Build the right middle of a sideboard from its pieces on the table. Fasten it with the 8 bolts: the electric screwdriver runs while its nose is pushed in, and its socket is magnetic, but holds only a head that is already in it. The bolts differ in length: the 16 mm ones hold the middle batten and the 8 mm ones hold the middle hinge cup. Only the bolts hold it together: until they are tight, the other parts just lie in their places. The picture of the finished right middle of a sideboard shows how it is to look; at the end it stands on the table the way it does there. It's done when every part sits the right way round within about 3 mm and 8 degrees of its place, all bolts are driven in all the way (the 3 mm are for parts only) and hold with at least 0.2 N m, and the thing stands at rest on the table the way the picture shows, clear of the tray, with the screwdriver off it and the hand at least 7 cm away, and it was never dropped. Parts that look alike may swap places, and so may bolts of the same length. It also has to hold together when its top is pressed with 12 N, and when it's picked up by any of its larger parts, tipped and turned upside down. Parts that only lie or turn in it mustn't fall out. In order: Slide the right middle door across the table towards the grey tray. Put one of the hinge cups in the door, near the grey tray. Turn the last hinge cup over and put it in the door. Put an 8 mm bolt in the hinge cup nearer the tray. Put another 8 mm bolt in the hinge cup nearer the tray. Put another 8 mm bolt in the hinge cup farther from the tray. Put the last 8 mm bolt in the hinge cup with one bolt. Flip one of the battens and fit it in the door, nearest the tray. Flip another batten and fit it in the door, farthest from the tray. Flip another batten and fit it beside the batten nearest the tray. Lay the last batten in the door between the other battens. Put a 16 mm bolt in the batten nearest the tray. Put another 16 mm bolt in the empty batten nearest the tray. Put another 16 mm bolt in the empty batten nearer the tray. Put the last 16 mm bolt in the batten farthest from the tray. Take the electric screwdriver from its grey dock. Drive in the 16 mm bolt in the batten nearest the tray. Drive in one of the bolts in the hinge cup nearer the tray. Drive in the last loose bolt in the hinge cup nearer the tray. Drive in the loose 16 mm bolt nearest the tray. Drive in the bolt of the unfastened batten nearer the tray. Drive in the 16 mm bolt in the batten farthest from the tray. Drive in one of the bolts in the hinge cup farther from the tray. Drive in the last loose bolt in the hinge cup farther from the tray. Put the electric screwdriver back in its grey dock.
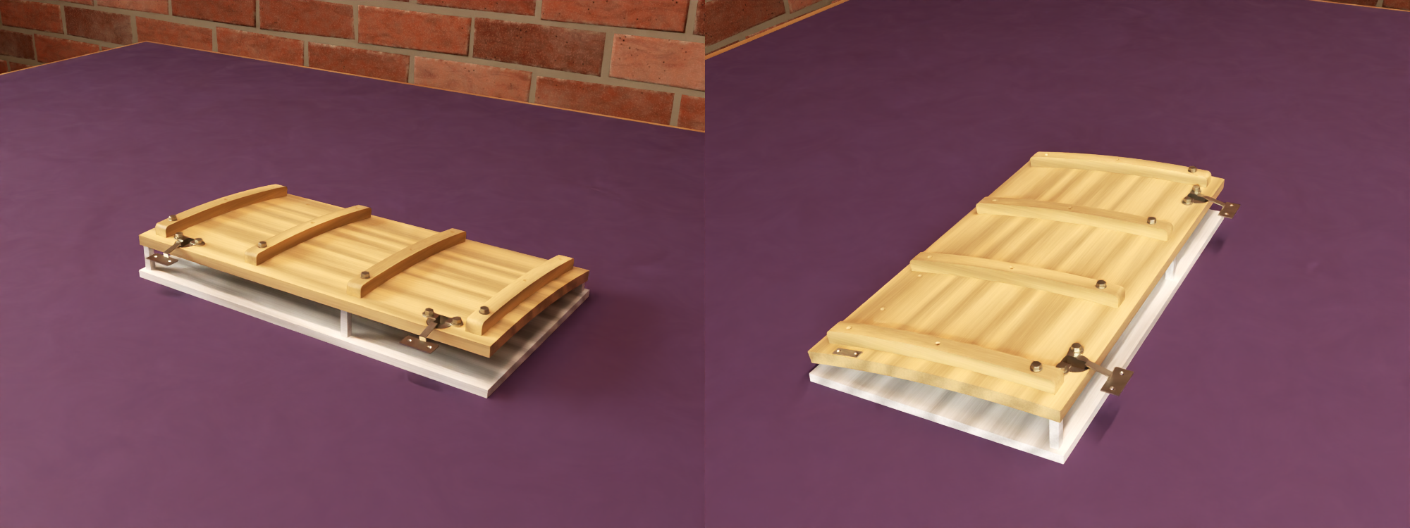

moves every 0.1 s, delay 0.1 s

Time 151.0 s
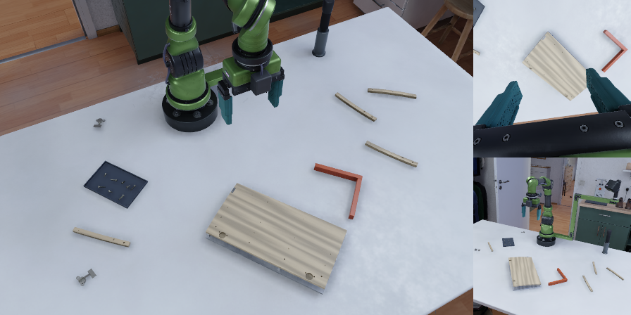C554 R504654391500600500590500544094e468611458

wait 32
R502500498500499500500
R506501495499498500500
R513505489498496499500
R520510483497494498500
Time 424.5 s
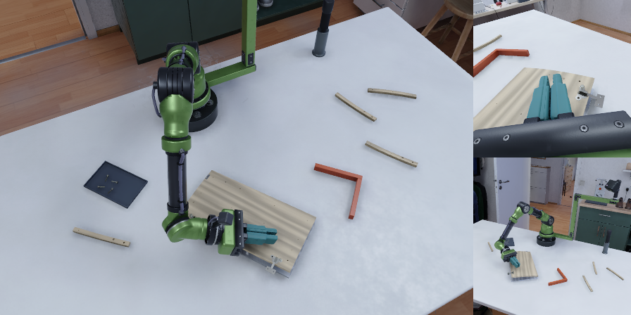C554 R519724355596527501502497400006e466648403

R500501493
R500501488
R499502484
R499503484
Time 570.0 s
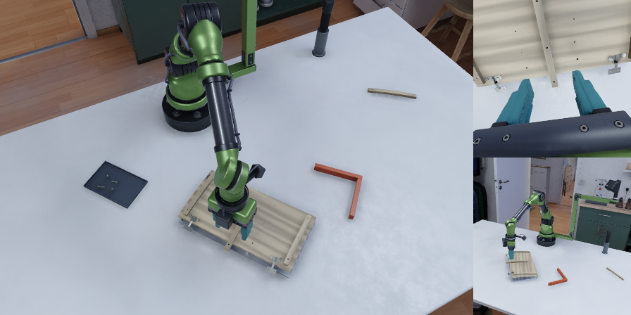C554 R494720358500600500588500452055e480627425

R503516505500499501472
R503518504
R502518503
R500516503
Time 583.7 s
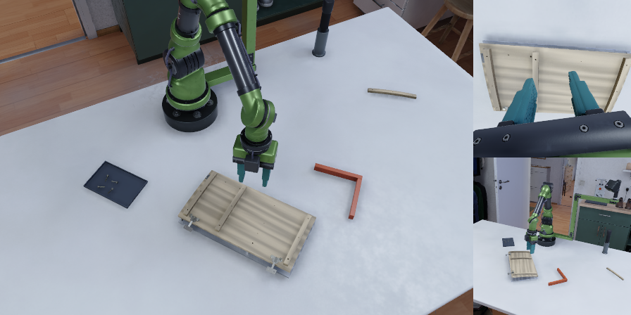C554 R511714393499600493598499482049e477613452

R540496536500484500500
R540496537499484499500
R539496537499483499500
R539496536500484500500
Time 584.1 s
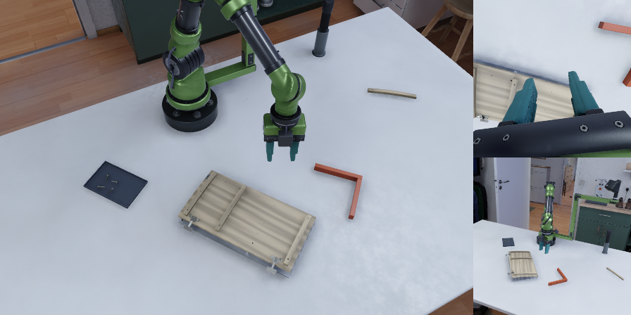C554 R529712408502600492600499507047e479613457

R538497535500484500503
R538498535499484499500
R538499535499484499504
R538500535500484499500
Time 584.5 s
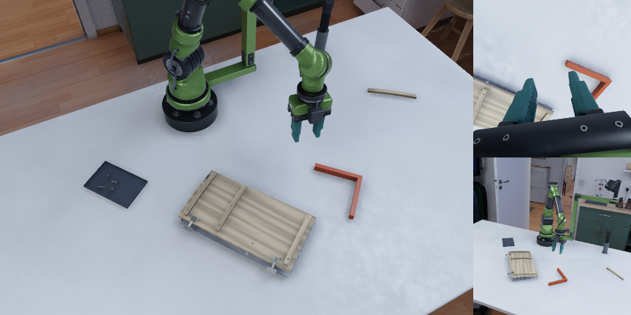C554 R547710424504600491595499532051e485614458

R539500535500483498500
R539501535500483498500
R539501536500484499500
R538501537499484499500
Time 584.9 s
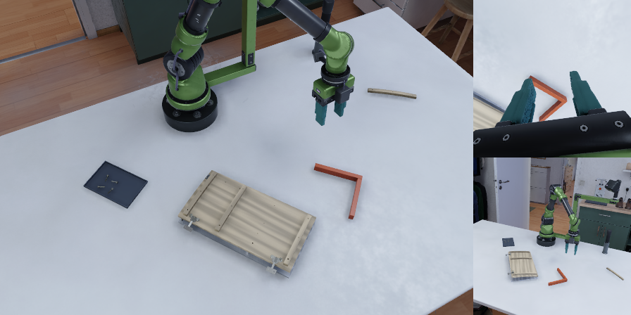C554 R564711440508599492584498555051e494618458

R538502538499484499503
R539503538500484499500
R539504536500484498504
R538504536500484498500
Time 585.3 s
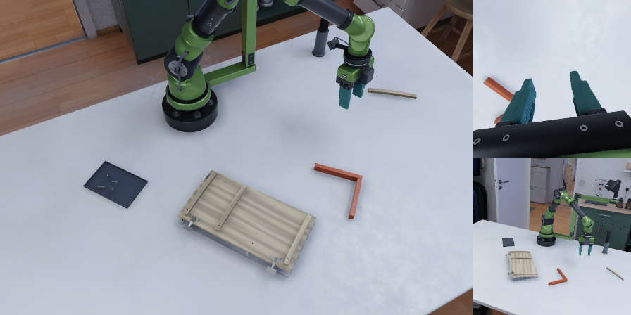C554 R582712456510599494567498574051e506624461

R538505535500484498505
R538507535500483498500
R537509535500484499500e530530505
R536510535500485499500e531535502
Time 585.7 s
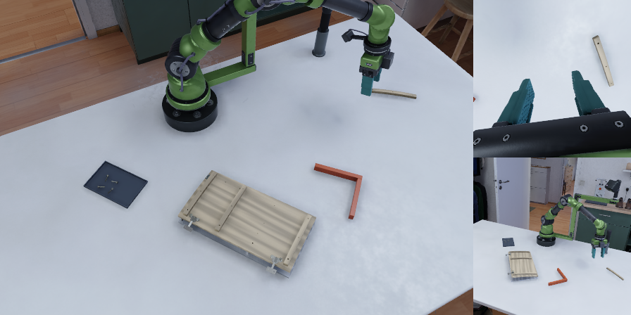C554 R599714472513599496547497588056e519636464

R534512532500486498500e528537503
R529513528500487498500e525537506
R524514522500490499505
R519514515500493499500e515530507
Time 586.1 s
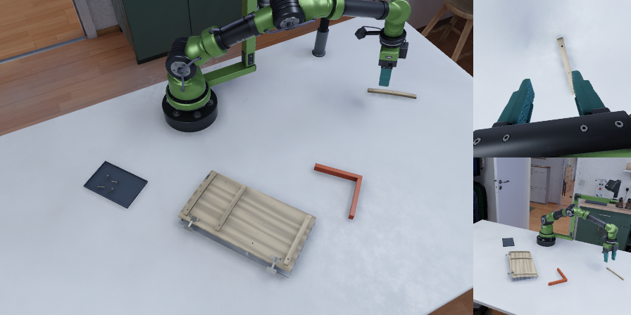C554 R613720485515599499528497596056e531652467

R513511510500495499500
R508508505500497499497
R503505503e503507498
R501502501
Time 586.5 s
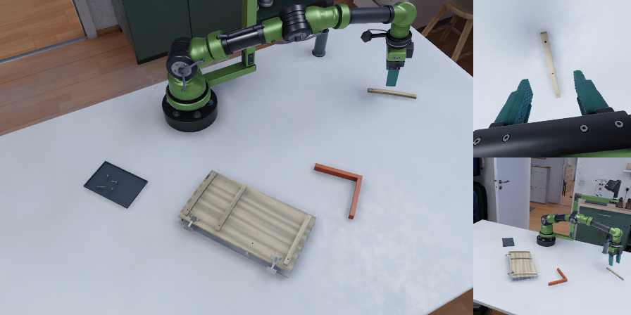C554 R618724490516599500521497598061e534660468

hold
hold
hold
hold
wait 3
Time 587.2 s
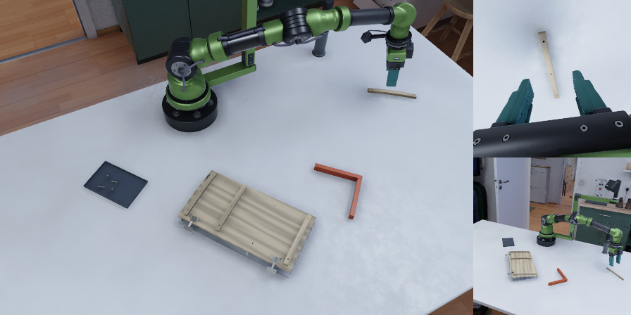C554 R618724490516599500521497598058e534660468

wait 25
R500503500500499500490
R498509500500499501500
R497516499500500502471
R496522499500500502500
R496524499500500502482
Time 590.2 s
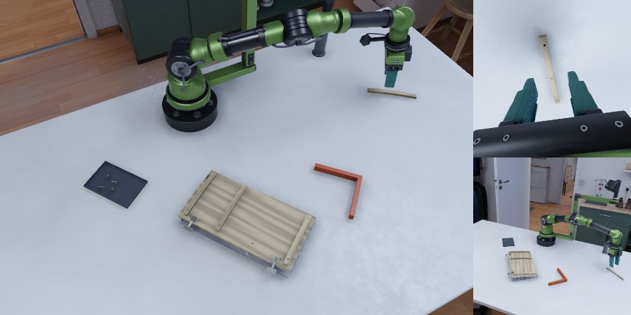C554 R617729489514599500520497598031e535662467

R496523500500500502500
R498519500
R499513500
R500508500
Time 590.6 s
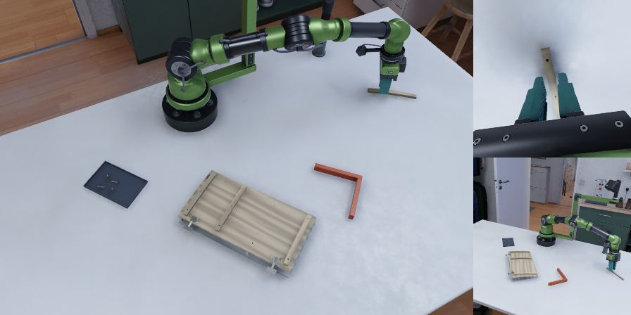C554 R616739489512599500520497598020e536665467

hold
R500500500500500500480
hold
hold
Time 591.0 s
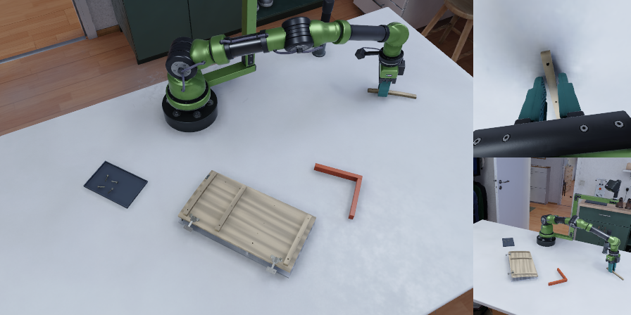C554 R615740489512599500520497598020e536666467

hold
hold
hold
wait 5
Re498493515
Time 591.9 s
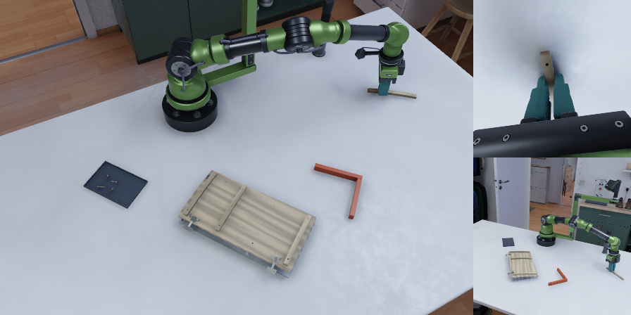C554 R615740489512599500520497598011e536666467

hold
hold
hold
hold
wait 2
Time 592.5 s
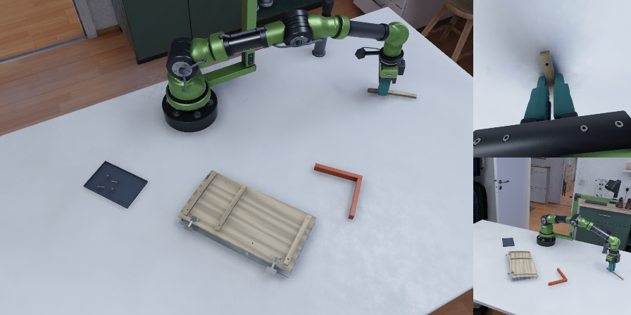C554 R615740489512599500520497598011e535664471

R500499500
R500498500
R499494498500499500500
R495488494500498500500
R490482489500497501500
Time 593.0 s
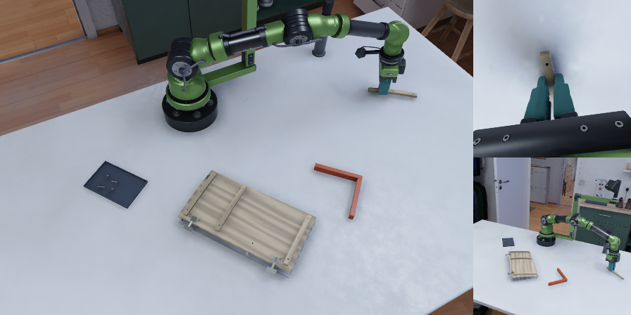C554 R615737488512599500519497598011e534661469

R484478481500495501500e488473478
R479477473500492501500
R474479467500490501500
R470483464500489501500
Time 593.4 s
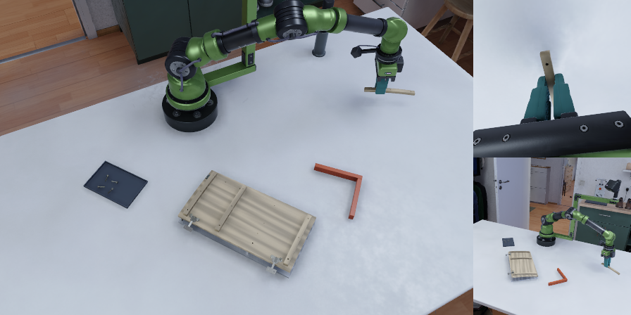C554 R605728477511599501507498600011e527647458

R467487463500489501500
R466489462499489502500
R467489462500488502500
R468490462500488501500
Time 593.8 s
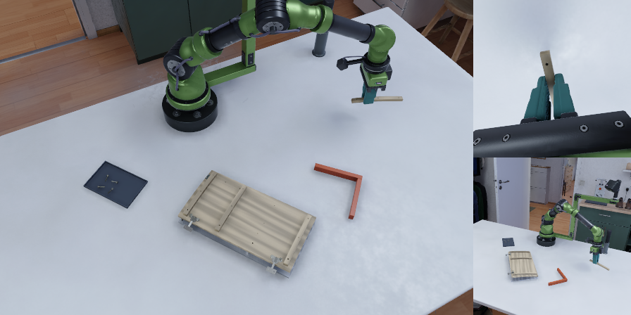C554 R591722460510599503490498599011e514635447

R469492462500488501500
R469495461499488502500
R468496460499488501500
R468496460500489501500
